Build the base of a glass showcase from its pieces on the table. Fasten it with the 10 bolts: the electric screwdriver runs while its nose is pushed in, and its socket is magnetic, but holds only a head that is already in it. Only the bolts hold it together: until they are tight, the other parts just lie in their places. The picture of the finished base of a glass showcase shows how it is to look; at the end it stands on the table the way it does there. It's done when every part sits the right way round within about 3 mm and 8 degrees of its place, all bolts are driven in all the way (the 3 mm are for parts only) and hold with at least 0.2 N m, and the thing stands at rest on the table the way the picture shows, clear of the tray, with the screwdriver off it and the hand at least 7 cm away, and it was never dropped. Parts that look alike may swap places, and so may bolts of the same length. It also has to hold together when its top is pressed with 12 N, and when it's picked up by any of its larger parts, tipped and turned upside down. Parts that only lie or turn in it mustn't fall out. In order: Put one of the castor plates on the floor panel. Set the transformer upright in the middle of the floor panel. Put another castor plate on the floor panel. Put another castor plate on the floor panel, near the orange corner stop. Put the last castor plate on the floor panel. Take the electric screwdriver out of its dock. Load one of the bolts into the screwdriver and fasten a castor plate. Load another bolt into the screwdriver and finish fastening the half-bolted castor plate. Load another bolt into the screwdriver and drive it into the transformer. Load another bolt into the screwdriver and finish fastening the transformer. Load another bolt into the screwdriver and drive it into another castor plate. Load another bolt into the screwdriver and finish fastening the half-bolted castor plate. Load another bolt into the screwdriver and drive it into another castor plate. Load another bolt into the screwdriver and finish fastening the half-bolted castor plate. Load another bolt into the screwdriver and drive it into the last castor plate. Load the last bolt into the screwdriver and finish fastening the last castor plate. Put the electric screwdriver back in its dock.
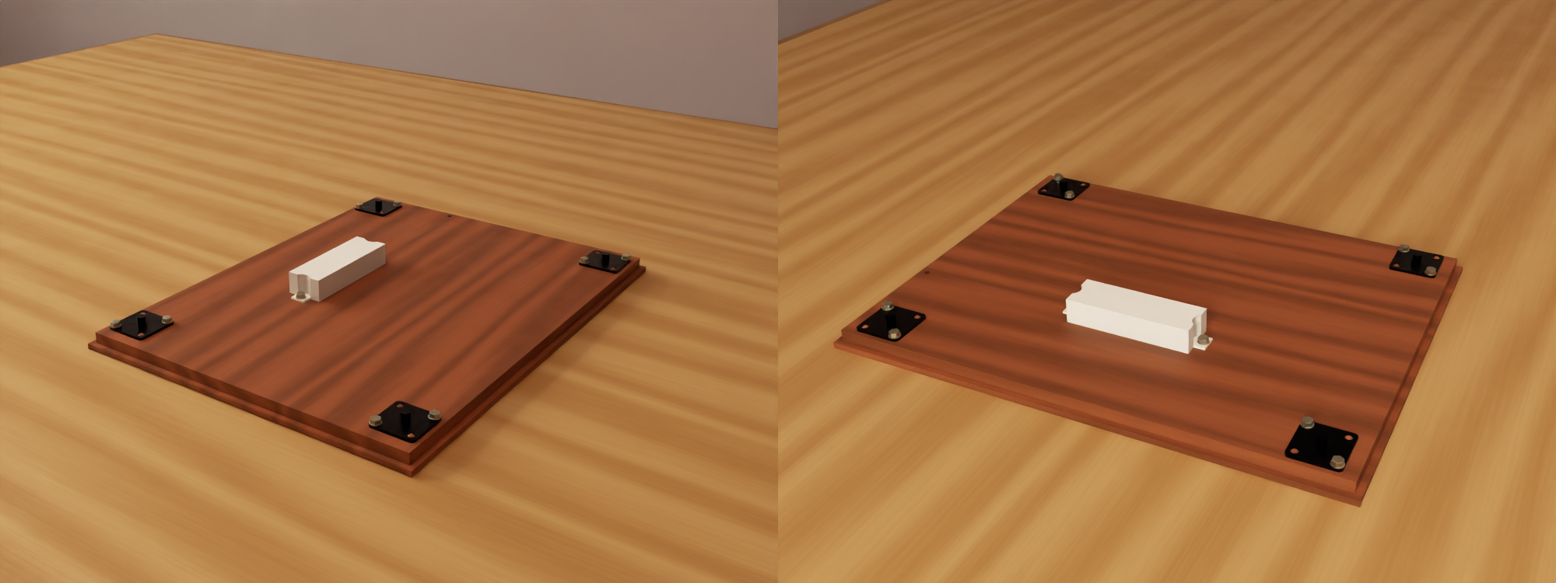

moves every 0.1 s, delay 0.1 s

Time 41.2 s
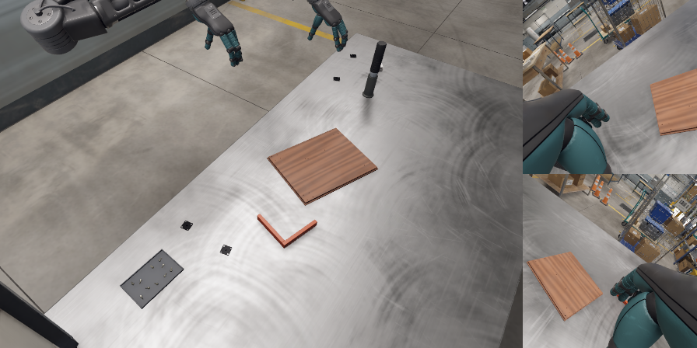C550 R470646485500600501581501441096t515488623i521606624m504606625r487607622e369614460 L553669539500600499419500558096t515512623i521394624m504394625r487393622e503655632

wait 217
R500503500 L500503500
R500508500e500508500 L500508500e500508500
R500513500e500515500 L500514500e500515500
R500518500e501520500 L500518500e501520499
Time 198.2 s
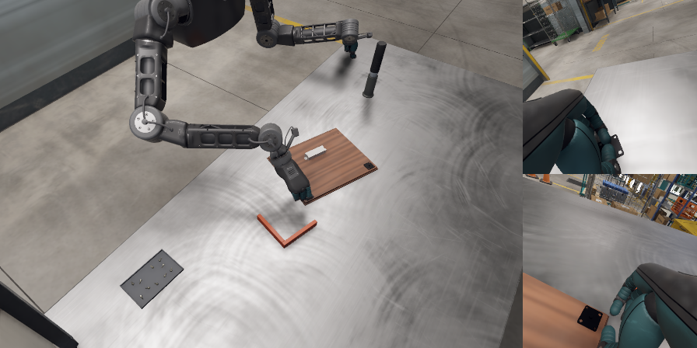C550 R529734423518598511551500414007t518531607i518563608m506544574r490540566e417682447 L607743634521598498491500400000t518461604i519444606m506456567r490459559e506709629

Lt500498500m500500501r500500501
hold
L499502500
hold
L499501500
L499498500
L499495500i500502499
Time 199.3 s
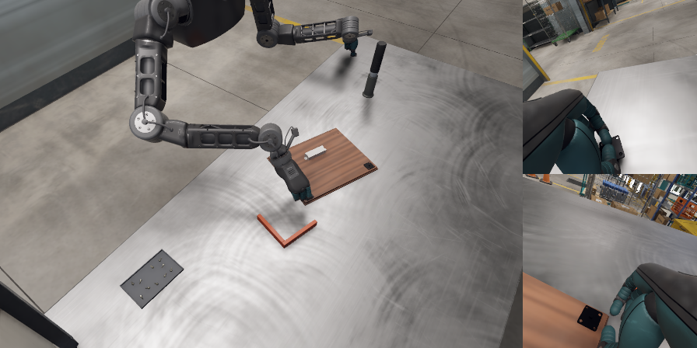C550 R529734423518598511551500414007t518531607i518563608m506544574r490540566e417682447 L607740634521598498491500400000t518460605i519444607m506456567r490459559e506709629

Lm500500497
Lm500500498r499499498
Lt501494497i501506497m500500498
hold
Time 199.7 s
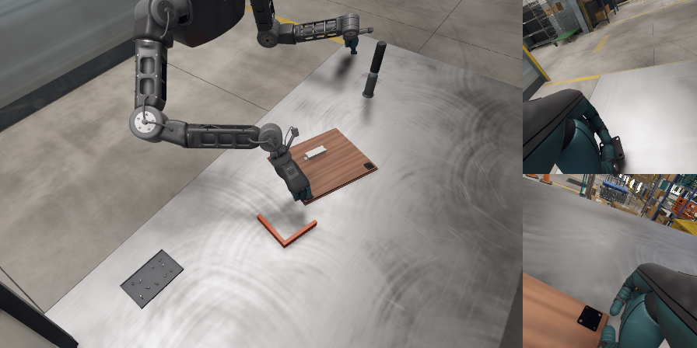C550 R529734423518598511551500414007t518531607i518563608m506544574r490540566e417682447 L606737634521598498491500400000t518460606i519445607m506456564r490457557e506709629

hold
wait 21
L499500497500502500500
L497500494500504500500
R499499500 L494501490500508500500
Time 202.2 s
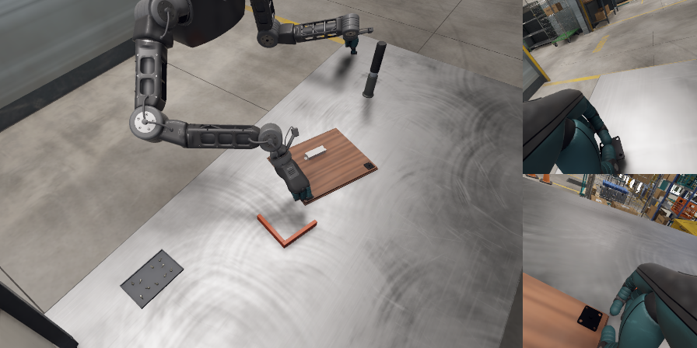C550 R529734423518598511551500414007t518531607i518563608m506544574r490540566e417682447 L606737634521598498490500401000t518460606i519445607m506455563r489457556e506709629

R498498500500499500500 L490501487500513500500
R498498500 L487500483500517500500
R497499500500499501500 L486499480500519500500e480498515
R497498501500499501500 L486499479500520500500
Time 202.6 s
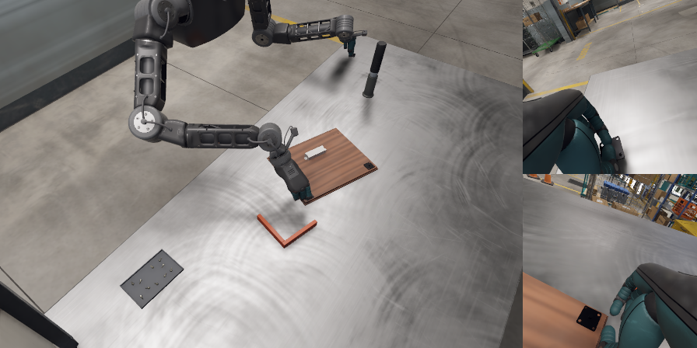C550 R529733423518598511552500414007t518531607i518563608m506544574r490540566e416682446 L603737628521598494473500404000t518460606i519445607m506455563r489457556e500710632

R498496501 L486499479500520500500
R497495501499498500500 L487499478499520500500
R497495501 L488499477499520500500
R497495501500498500500 L488500477500520500500e488493517
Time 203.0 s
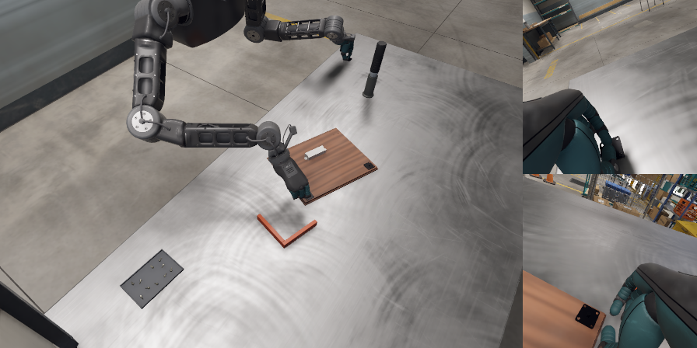C550 R528732424517598511553500415007t518531607i518563608m506544574r490540566e415681446 L597737619518598489446500416000t518460606i519445607m506455563r489457556e492708638

R497495502500498501500 L487501477500520500500
R496495501500498501500 L487501478500520500500
R496494501499498501500 L488501478499520500500
R495493501499497501500 L490501478499520500500
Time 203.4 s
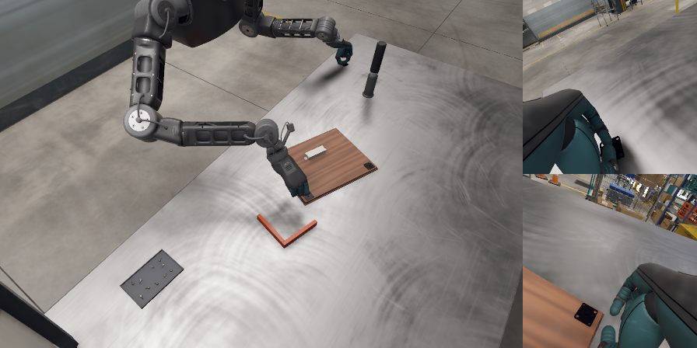C550 R526730424515598511556501417007t518531607i518563608m506544574r490540566e414679445 L592737609514598484424501435000t518460606i519445607m506455563r489457556e487705645

R495493502500497501500 L491501478500520500500e500491518
R494493501500497501500 L491500478500520500500
R494493501499497501500 L490499478500520500500
R493492501499496501500 L490499477500520500500
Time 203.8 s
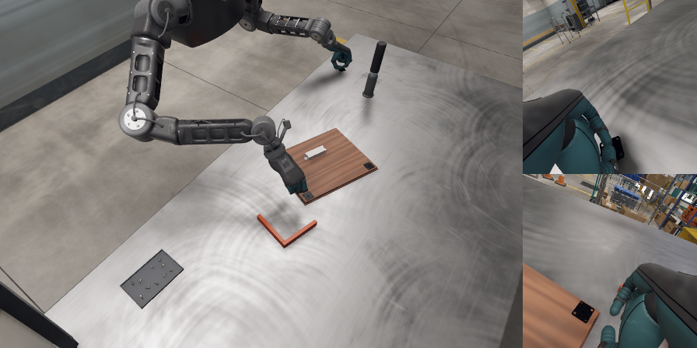C550 R524727425514598511559501419007t518531607i518563608m506544574r490540566e411677444 L587738599509598481408501460000t518460606i519445607m506455563r489457556e486702652

R493492502499496501500 L490499476499520500500
R493491502500496501500 L491499477499520501500
R493491501500496501500 L492499478500520501500
R493491501499496501500 L493500477500520500500t502494497e518490514
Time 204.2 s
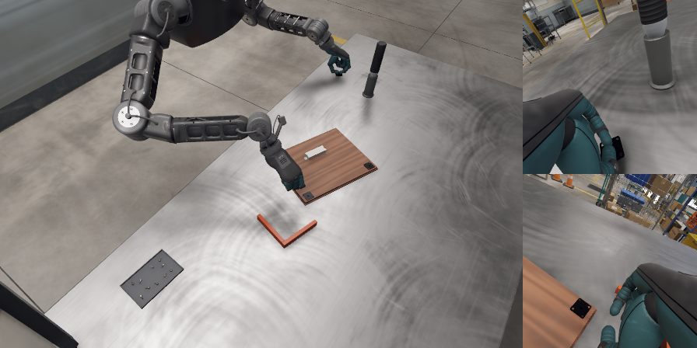C550 R521723425512599510564500423007t518531607i518563608m506544574r490540566e408675442 L583737589503598479401500488000t518460606i519445607m506455563r489457556e489698657

R493492502499497501500 L494500476499520500500
R493492502499496501500 L494500475499520500500
R493492501499496501500 L495499475500520500500
R493491501499496501500 L493499475500520500500
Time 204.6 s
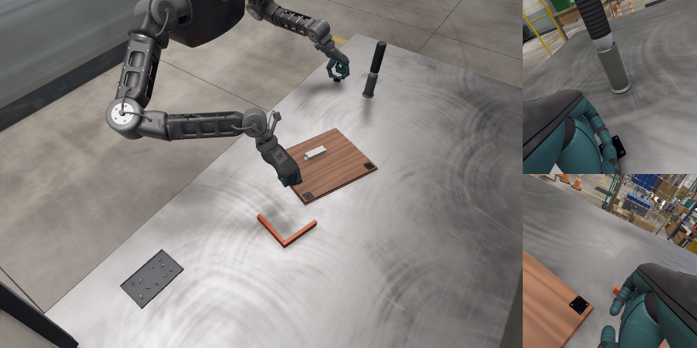C550 R518720426510599509568500426007t518531607i518563608m506544574r490540566e405671441 L580737579496598479402500518000t519460606i519445607m506455563r489457556e497694662

R493491502499496501500 L491500475500520500500
R492491502499496501500 L491500476500520500500
R491492503500496501500 L493499476499520500500
R492492502499496501500 L495499476499520501500t500495497
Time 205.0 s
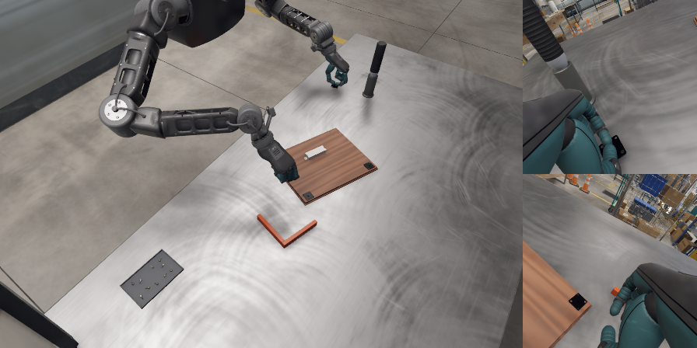C550 R515716427508599508572500431007t518531607i518563608m506544574r490540566e402668440 L576737568491598482411500546000t519460606i519445607m506455563r489457556e507692664

R493491502499496501500 L495499476500520501500
R493491501499496501500 L495499475500520500500
R492491502499496501500 L494500475499520500500
R491492502499495501500 L494501475499520500500
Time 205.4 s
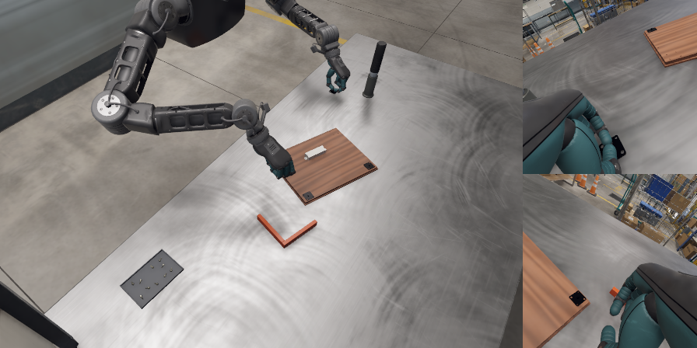C550 R511712427506600507576500435007t518531607i518563608m506544574r490540566e398664439 L574737558486598485428500570000t519460606i519445607m506455563r489457556e519689662

R491493503499495501500 L495500475500519500500
R491492502499496501500 L496499474500519500500
R492492502499496501500 L497498474500520500500
R492492503499496501500 L497499475500520501500
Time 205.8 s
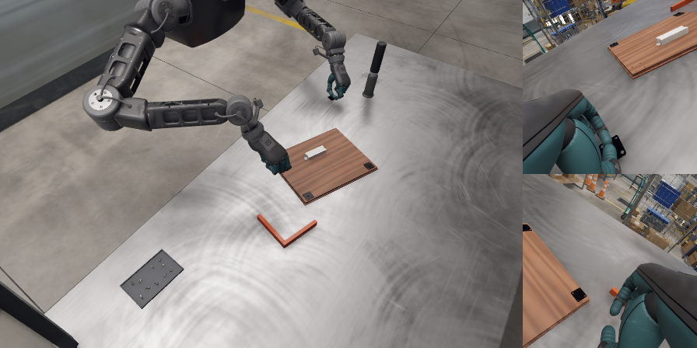C550 R507709428504600506580500440007t518531607i518563608m506544574r490540566e394659438 L571737547482598490451500587000t519460606i519445607m506455563r489457556e530689655

R492492503499496501500 L497500475500520501500
R493492502499496501500 L497500474499520500500i501506496
R493493501499496501500 L497500473499520500500
R493494500500496501500 L498499473500520500500
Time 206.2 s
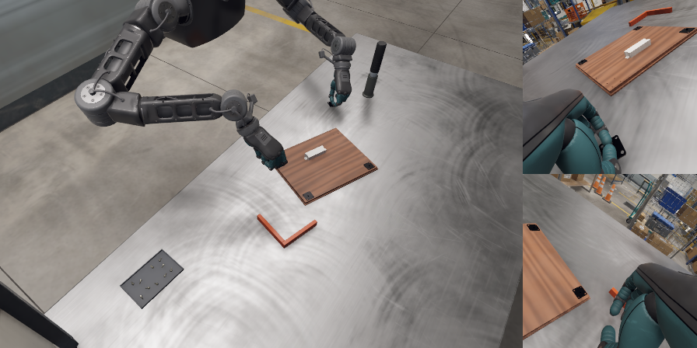C550 R504706429502600504583500445007t518531607i518563608m506544574r490540566e391654438 L570737537479598495479500598000t519460606i519445607m506455563r489457556e538690644

R493494501499496500500 L498498473500520500500
R494493501499497500500 L498498473500520500500
R495494502499497501500 L498499474500520500500
R495495501500497501500 L499499475500520500500
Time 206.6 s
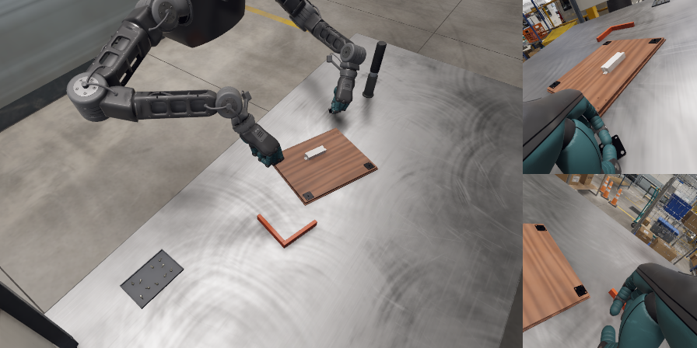C550 R502703430502600503586500449007t518531607i518563608m506544574r490540566e388650438 L569736527479598501505500600000t519461606i519445607m506455563r489457556e544691629

R495495501500497500500 L499499475500519500500
R495496501499497500500 L498499473500519500500
R495496501 L498499472500520500500
R496497502500498501500 L500499472500520500500
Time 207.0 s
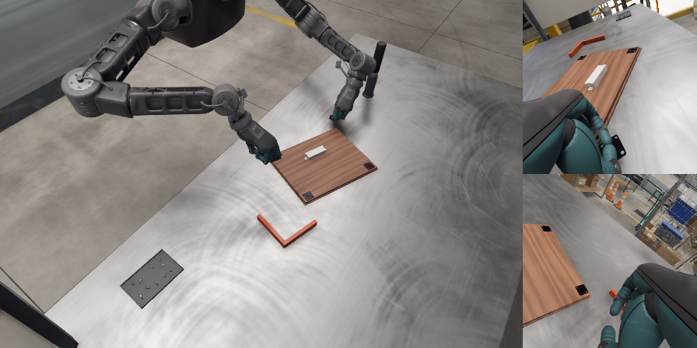C550 R499701430501600502588500453007t518531607i518563608m506544574r490540566e386646438 L568736516480598507533500594000t518461606i519445607m506455563r489457556e549690612

R496498501 L501500472500520500500
R496498501499498500500 L501501472500520499500
R496498501 L500500472500519499500
R497498501500499500500 L500500475500517500500
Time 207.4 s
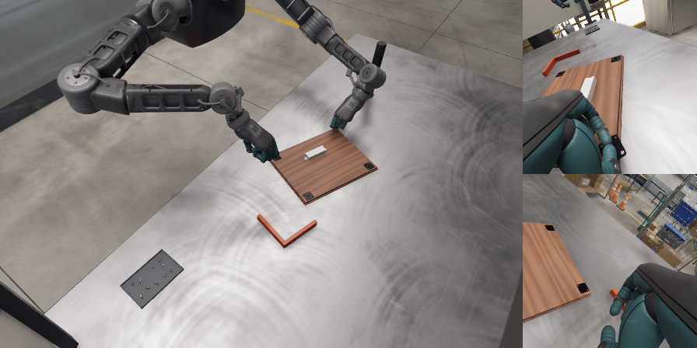C550 R497700431500600501590500456007t518531607i518563608m506544574r490540566e385643438 L568736503483598513562500578000t518461606i519445607m506455563r489457556e552684592

R499498500500499500500 L502500479500515500500i501505497
R500498499 L502500485500512499500
L501500490500508499500t500494497
R499500500
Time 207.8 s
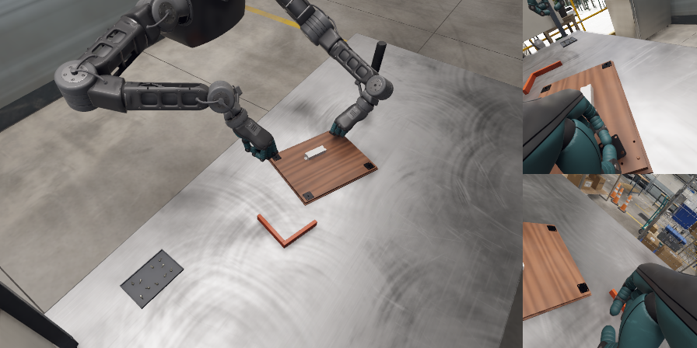C550 R497699431500600500590500457007t518531607i518563608m506544574r490540566e384642438 L569736494487598516578500562000t518461606i519445607m506455563r489457556e550674573

L500500499
hold
hold
Li501505498
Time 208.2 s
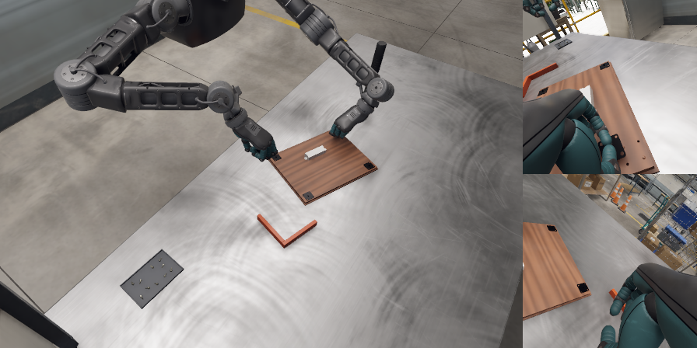C550 R496699431500600500590500457007t518531607i518563608m506544574r490540566e384641438 L569736493487598517580500560000t518461606i519445606m506455563r489457556e549672570

hold
hold
hold
Lt501493496
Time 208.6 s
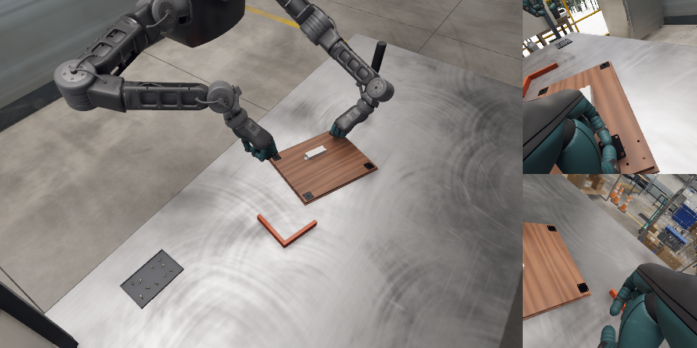C550 R496699431500600500590500457007t518531607i518563608m506544574r490540566e384641438 L569736493487598517580500560000t518461607i519446607m506455563r489457556e550672570

hold
hold
hold
hold
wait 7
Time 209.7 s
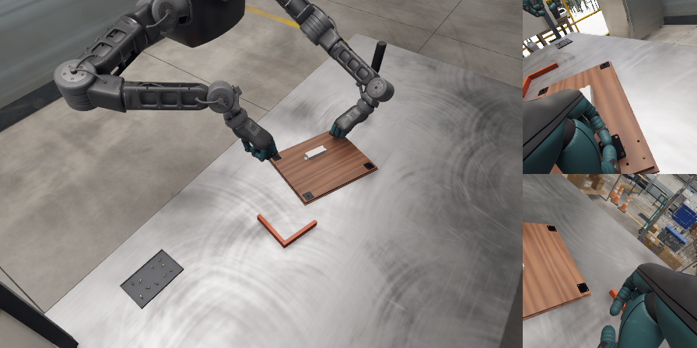C550 R496699431500600500590500457007t518531607i518563608m506544574r490540566e384641438 L569736493487598517580500560000t518461607i519446607m506455563r489457556e550672570

hold
L500501503500502500500i500504498
L498502507500504500500t501493495
L497503511500505500500
L496504514501507500500
L497504512501506500500
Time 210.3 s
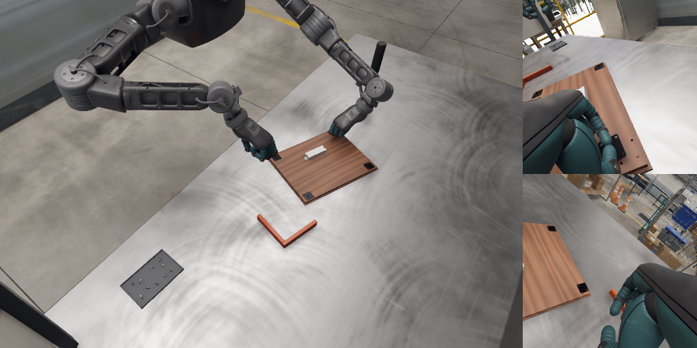C550 R497699430500600500590500457007t518531607i518563608m506544574r490540566e384641438 L568737495488598517582500557000t518461607i519446607m506455563r489457556e550674572

L498504506i501504498
L498504502500501501500
L499504500
L499503500t501494497
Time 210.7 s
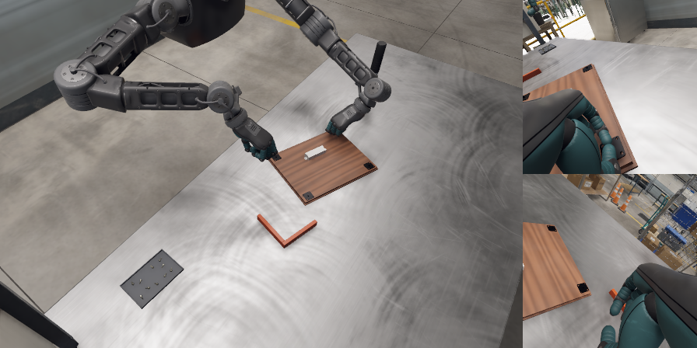C550 R496699431500600500590500457007t518531607i518563608m506544574r490540566e384641438 L567739499489598519586500552000t518460606i519445607m506455563r489457556e550675574

L499503500
L499502500t500495497i501505497
Lt500495498
hold
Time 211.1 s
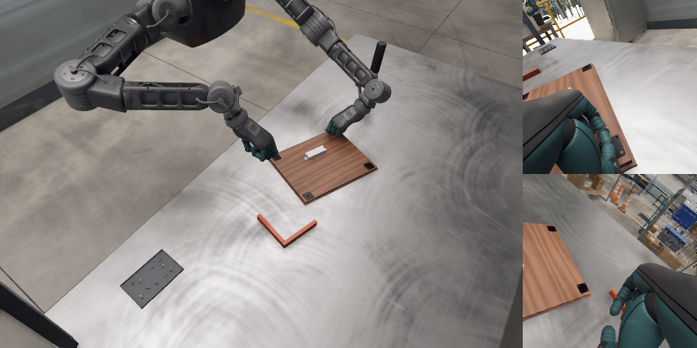C550 R497699431500600500590500457007t518531607i518563608m506544574r490540566e384641438 L567739499489598518586500551000t518458605i520448605m506455563r489457556e550675573

hold
hold
Li500503500
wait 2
Lt501494498
L499502500
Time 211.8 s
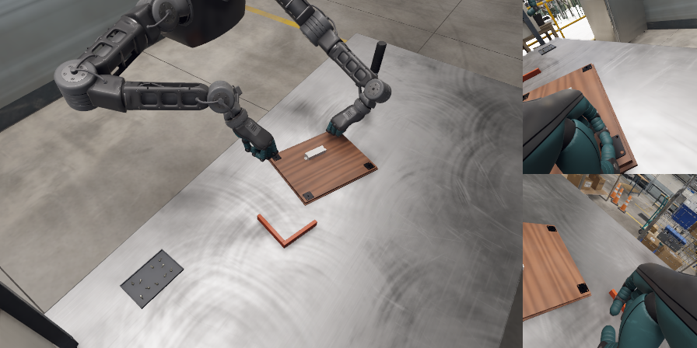C550 R497699431500600500590500457007t518531607i518563608m506544574r490540566e384641438 L567739499489598518586500551000t518459605i520449606m506455563r489457556e550675573

hold
L497502499i501503499
hold
L496502501
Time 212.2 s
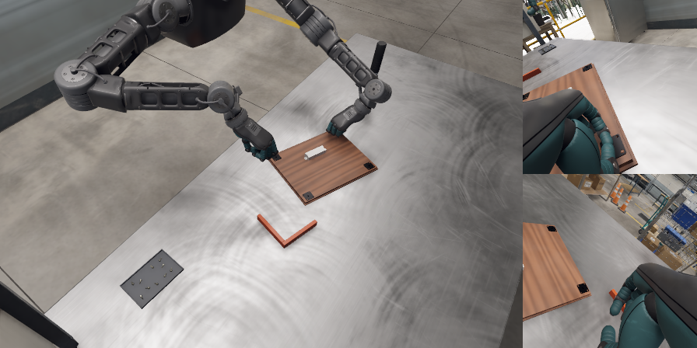C550 R497699431500600500590500457007t518531607i518563608m506544574r490540566e384641438 L567739499489598518586500551000t518458605i520450606m506455563r489457556e550675573

Li500503499
L498503501t501495498
hold
hold
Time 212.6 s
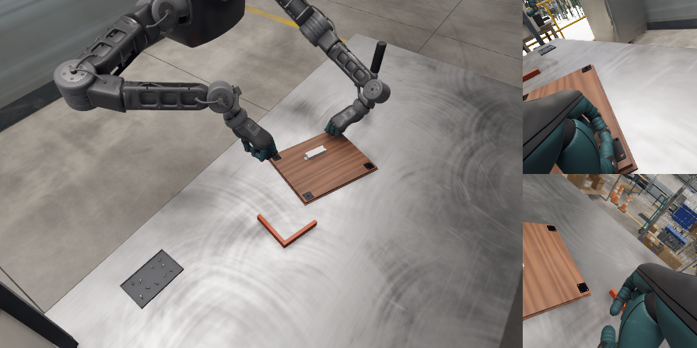C550 R496699430500600500590500457007t518531607i518563608m506544574r490540566e384641438 L566739499489598518586500551000t517456604i520449606m506455563r489457556e550675573

hold
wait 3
Lt501498500i500502499
L501502502t501502502i499499500m500500503r501501503
Lt501507503i499494501m500502507r501501505
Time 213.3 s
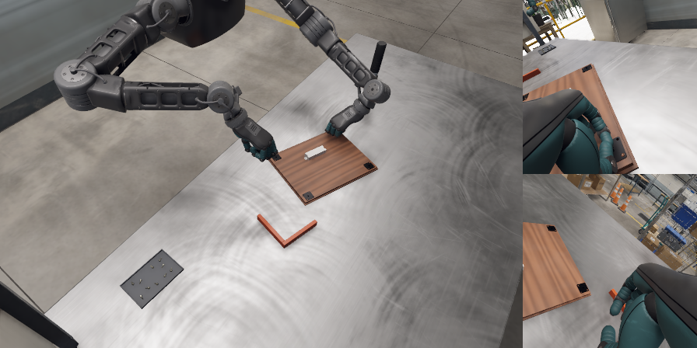C550 R497699430500600500590500457007t518531607i518563608m506544574r490540566e384641438 L566739499489598518586500551000t517456604i520449607m506455563r489457556e549675573

L501502501t501509502i499492501m500501507r501503507
Lt500508502m500500506r500502507
Lm500499505
L500498500t500505502i499496501
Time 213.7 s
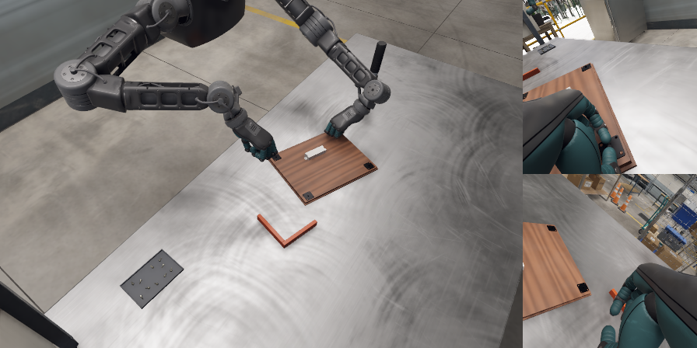C550 R496699431500600500590500457007t518531607i518563608m506544574r490540566e384641438 L567740499489598519586500551001t517465606i519441607m506457571r490460565e549675573

L501496500t500505501i499496500m500500502
L503493499t500503500
L508490494i500499500
L512489489
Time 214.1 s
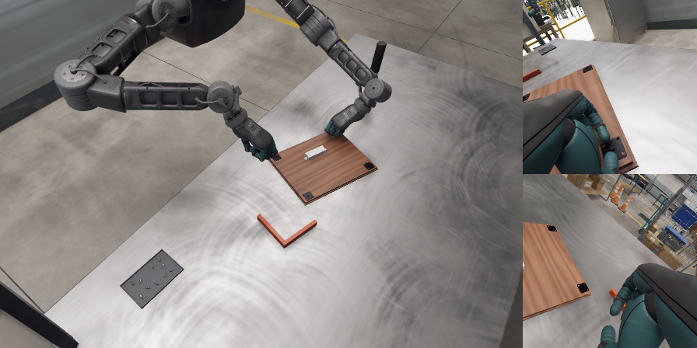C550 R496699431500600500590500457007t518531607i518563608m506544574r490540566e384641438 L567738499489598519586500551007t517469607i518437608m506456574r490460566e550675573

L512490489
L508493492
L504497497
hold
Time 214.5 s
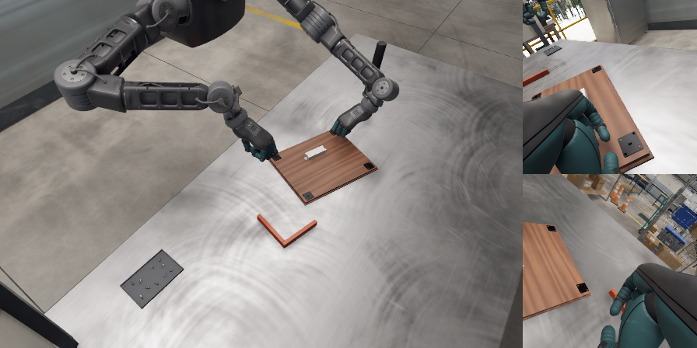C550 R497699430500600500590500457007t518531607i518563608m506544574r490540566e384641438 L572734495488598518586500551008t517469606i518437608m506456574r490460566e549667565

hold
hold
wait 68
L500498500
L501496501
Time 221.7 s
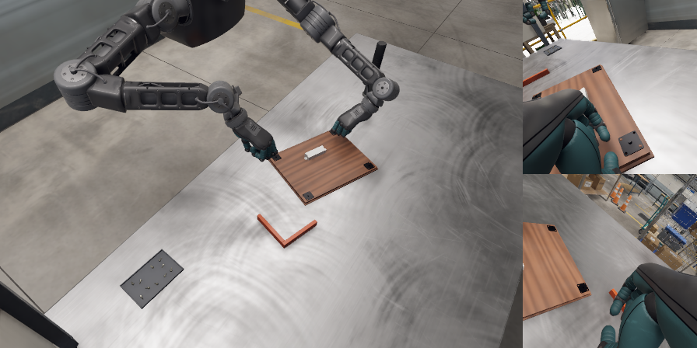C550 R496699431500600500590500457007t518531607i518563608m506544574r490540566e384641438 L572734495489598518586500551008t517469606i518437608m506456574r490460566e549666564

L502492505499498499500
L504487511498495497500
L507483519497491496500
L509482525495488494500
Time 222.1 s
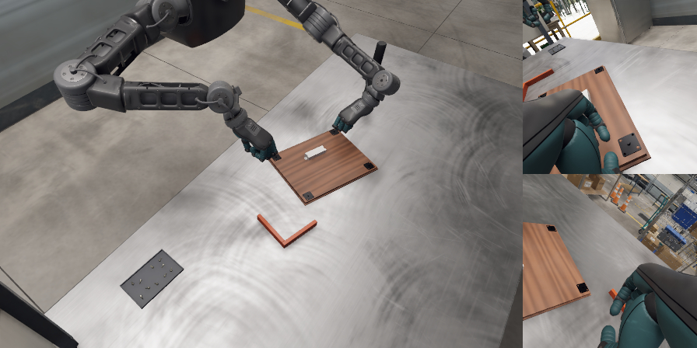C550 R496699430500600501590500457007t518531607i518563608m506544574r490540566e384641438 L573730498491598516583499556008t517469606i518437608m506456574r490460566e552671572

L510482530494486493500
L512481536493484490500e509516569
L515480539492482486500
L514482540491481482500
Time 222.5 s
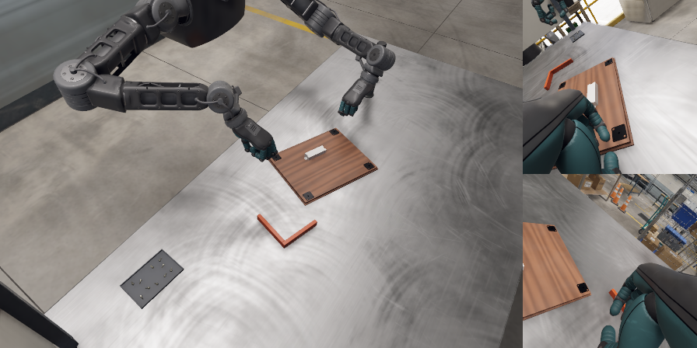C550 R496699430500600501590500457007t518531607i518563608m506544574r490540566e384641438 L579722511502600506568494573008t517469606i518437608m506456574r490460566e557680598

L511485538491482480500
L509487535492484478500
L509488532494485477500
L509489529495486476500
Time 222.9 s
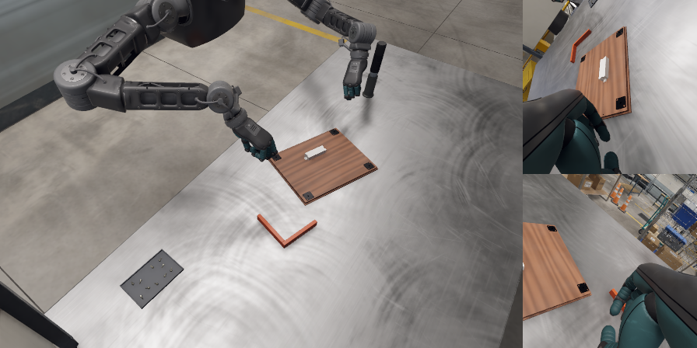C550 R496699431500600501590500457007t518531607i518563608m506544574r490540566e384641438 L585716526532595499544487589008t517469606i518437608m506456574r490460566e555681627

L508491526496486475500
L507493525497487474500
L506496524499488474500
L506497523500488473500
